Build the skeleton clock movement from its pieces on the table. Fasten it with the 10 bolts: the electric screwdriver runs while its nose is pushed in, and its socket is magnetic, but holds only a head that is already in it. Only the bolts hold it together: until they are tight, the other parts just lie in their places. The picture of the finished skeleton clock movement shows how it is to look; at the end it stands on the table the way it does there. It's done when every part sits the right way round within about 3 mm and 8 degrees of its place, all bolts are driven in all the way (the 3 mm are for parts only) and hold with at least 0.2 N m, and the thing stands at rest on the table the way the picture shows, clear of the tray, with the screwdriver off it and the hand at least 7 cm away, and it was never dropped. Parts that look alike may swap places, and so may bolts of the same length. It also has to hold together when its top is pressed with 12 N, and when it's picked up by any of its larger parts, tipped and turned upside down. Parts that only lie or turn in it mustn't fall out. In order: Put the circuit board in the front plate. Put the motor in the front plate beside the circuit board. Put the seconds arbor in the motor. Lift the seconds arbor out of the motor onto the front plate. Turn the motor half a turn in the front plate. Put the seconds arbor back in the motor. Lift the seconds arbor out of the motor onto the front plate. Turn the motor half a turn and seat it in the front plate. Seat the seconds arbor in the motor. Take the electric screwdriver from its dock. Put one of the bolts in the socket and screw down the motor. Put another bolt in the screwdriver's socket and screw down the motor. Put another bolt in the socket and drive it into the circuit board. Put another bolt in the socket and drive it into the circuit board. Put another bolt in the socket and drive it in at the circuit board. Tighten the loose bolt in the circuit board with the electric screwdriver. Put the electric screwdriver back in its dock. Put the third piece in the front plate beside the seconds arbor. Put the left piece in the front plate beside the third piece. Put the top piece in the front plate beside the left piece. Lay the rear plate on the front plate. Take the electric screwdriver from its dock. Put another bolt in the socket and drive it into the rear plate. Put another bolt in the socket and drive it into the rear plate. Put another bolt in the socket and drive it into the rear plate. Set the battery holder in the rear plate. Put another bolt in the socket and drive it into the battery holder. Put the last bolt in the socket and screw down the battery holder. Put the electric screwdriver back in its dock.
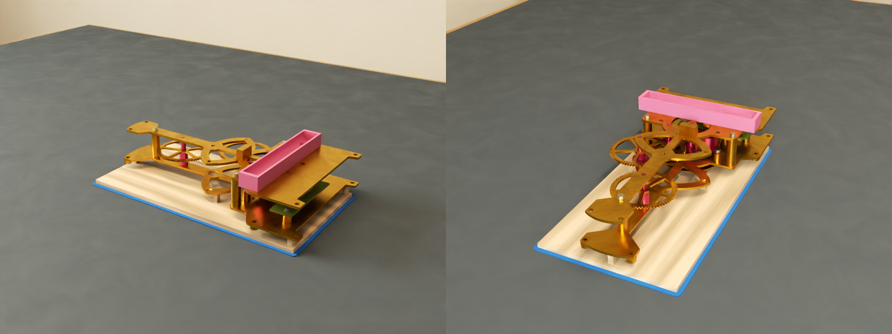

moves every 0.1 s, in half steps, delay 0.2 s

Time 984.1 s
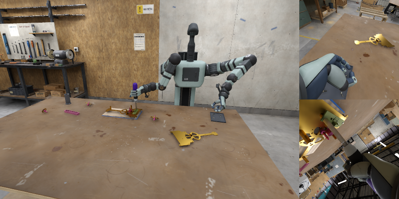C519 R461591536400505505495509400000t529553586i517531558m505530557r492528552e546531556 L611613512422562501470461587002t515471591i515450592m505463562r491466555e690534565

R501510501
hold
hold
hold
hold
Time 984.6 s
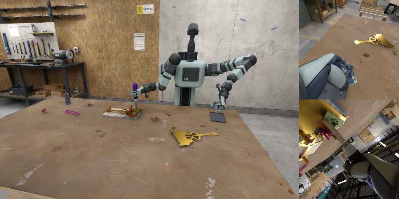C519 R461591536400505505495509401000t529553587i517531558m505530557r492528552e546531556 L611613512422562501470461587002t515471591i515450592m505463562r491466555e690534565

R500510503
Rr499510492
hold
hold
hold
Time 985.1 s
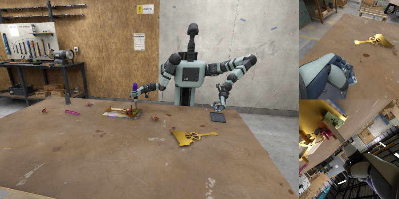C519 R461591536400505505495509400000t529553586i517531558m505530557r492528552e546531556 L611613512422562501470461587002t515471591i515450592m505463562r491466555e690534565

R501512501i501507489
R501510501
hold
hold
hold
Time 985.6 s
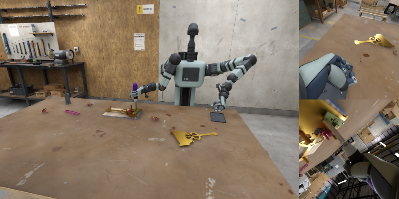C519 R461591536400506505495509400000t529553586i517531558m505530557r492528552e546531556 L611613512422562501470461587002t515471591i515450592m505463562r491466555e690534565

hold
hold
hold
hold
hold
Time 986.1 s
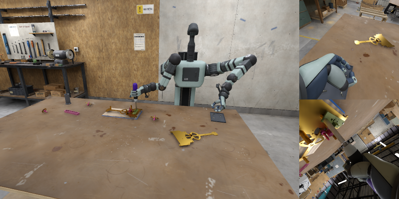C519 R461591536400506505495509400000t529553586i517531558m505530557r492528552e546531556 L611613512422562501470461587002t515471591i515450592m505463562r491466555e690534565

hold
hold
hold
hold
hold
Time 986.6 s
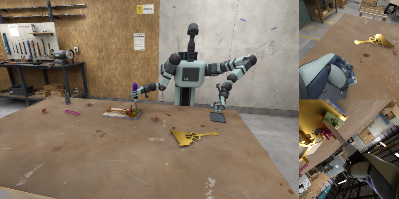C519 R461591536400506505495509400000t529553586i517531558m505530557r492528552e546531556 L611613512422562501470461587002t515471591i515450592m505463562r491466555e690534565

hold
hold
hold
hold
hold
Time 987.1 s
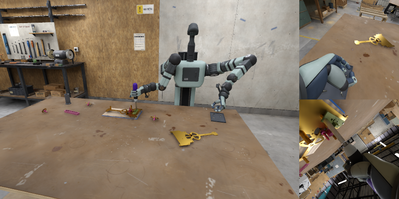C519 R461591536400506505495509400000t529553586i517531558m505530557r492528552e546531556 L611613512422562501470461587002t515471591i515450592m505463562r491466555e690534565

Rr500510492
hold
Re551542493
Re551542493
hold
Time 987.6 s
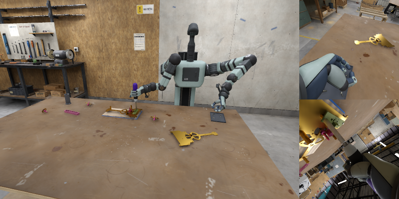C519 R461591536400506505495509400000t529553586i517531558m505530557r493527552e546531556 L611613512422562501470461587002t515471591i515450592m505463562r491466555e690534565

hold
R499512501
hold
Rr499510493
hold
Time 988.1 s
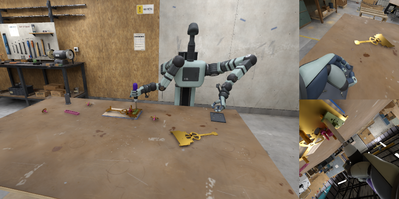C519 R461591536400505505495509400000t529553586i517531557m505530557r493527552e552535555 L611613512422562501470461587002t515471591i515450592m505463562r491466555e690534565

hold
hold
R501510501
R501500501e494496503
R501486504e482472510
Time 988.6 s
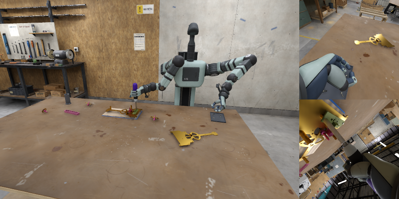C519 R461591536400506505495509400000t529553586i517531557m505530557r492528552e552534555 L611613512422562501470461587002t515471591i515450592m505463562r491466555e690534565

R501464504e469442523
R501440504e468420539
R503434506
R501444504
R499460501
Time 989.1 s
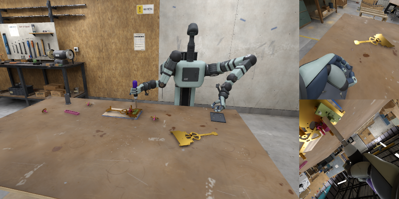C519 R461581536400505505495509401000t529553586i517531557m505530557r492528552e547519563 L611612512422562501470461587002t515471591i515450592m505463562r491466555e690534566

R499472501e493470527
R499482501
hold
hold
hold
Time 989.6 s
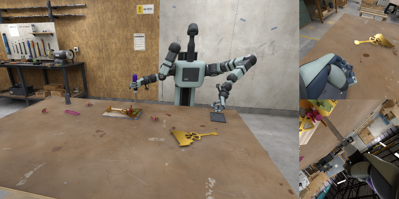C519 R461574536400505505495510401000t529553586i517531557m505530557r492528552e547511569 L611613512422563501470461587002t515471591i515450592m505463562r491466555e690534566

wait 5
Rm499507492
Rr498510493
Ri500507489
hold
Rm500508492
Rr500510492
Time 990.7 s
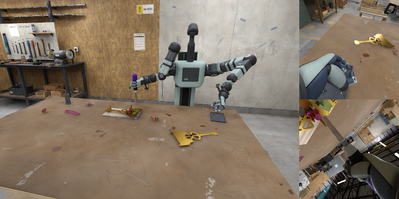C519 R461574536400505505495510401000t529553586i516531557m504530557r491528552e547512568 L611613512422563501470461587002t515471591i515450592m505463562r491466555e690534566

Rm501508492
Ri501507489
hold
hold
hold
hold
hold
Ri501507489
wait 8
Rr499511493
hold
Ri501507490
hold
hold
hold
hold
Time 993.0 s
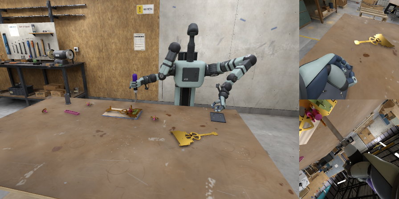C519 R461574536400505505495510401000t529553587i517531557m505530557r492528552e547512568 L611613512422563501470461587002t515471591i515450592m505463562r491466555e690534566

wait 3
Rm500508493
hold
hold
R508496500499492499500
R520492491499478499500
R532490484499466499500
R536490479500460497500m500508492
R542492477501458499500
R534496480501464499500
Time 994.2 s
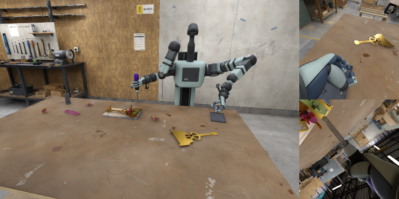C519 R466573532401506487513509401000t529553587i517531557m505530557r492528552e545507573 L611613512422562501470461587002t515471591i515450592m505463562r491466555e690534566

R521496490499476499500
R517500491500482497500
R518500493500484497500e448486531
R520494491499484499500e438492527
R517494488500482497500
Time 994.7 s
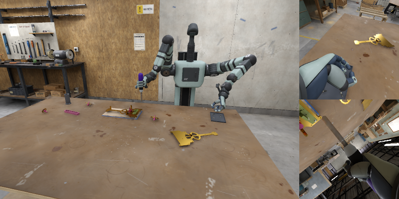C519 R473573527407506463538510408000t529553587i517531557m505530557r492528552e532498585 L611613512422563501470461587002t515471591i515450592m505463562r491466555e690534566

R515490490499482499500e432510510
R514490491499482499500r499510492
R513492493499482499500e448514505
R531490482499466499500
R553486468499444499500
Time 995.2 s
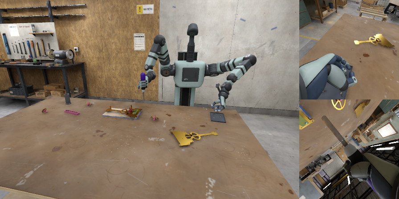C519 R478571523415506448553509415000t529553587i517531557m505530557r492528552e516499589 L611613512422563501470461587002t515471591i515450592m505463562r491466555e690534566

R564480459497432500500
R567482456497428500500e455520509
R566484455499428499500e452524509
R566486455501426499500
R564488453501426499500e457538490
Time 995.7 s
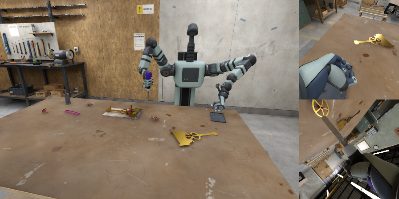C519 R495567511458505410590508458000t529553587i517531557m505530557r492528552e500505593 L611613512422563501470461587002t515471591i515450592m505463562r491466555e690534566

R564490451501426499500e443556490
R553490457501436499500r500510492e447560483
R546490464501448501500e461558477
R536492474501462501500
R525492483501474499500
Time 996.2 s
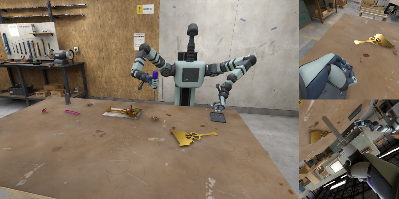C519 R510565500512504401599508512000t529553587i517531557m505530557r493528552e487518590 L611612512422563501470462587002t515471591i515450592m505463562r491466555e690534566

R517494491501484499500
hold
R503496503501498501500r499510492
hold
hold
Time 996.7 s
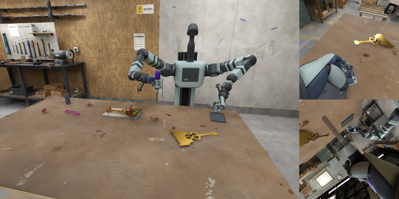C519 R515564496529505404595507529000t529553587i517531557m505530557r493528552e486523586 L611613512422563501470461587002t515471591i515450592m505463562r491466555e690534566

hold
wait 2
Rr498510493
hold
B499498500
B498494500
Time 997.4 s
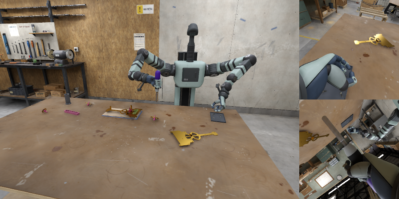C519 R515564496529505404595508530000t529553587i517531557m505530557r492528552e486523586 L611613512422563501470461587002t515471591i515450592m505463562r491466555e690534566

B497489500
B495484500
B493479500
Rr500510492 B491475500
B490471500
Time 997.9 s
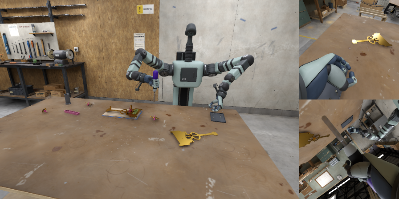C519 R508564499529505404595508530000t529553587i517531557m505530557r492528552e480523588 L603613515422562501470461587002t515471591i515450592m505463562r491466555e683534568

B489466500
B488462500
B486458500
B485455500
B484451500
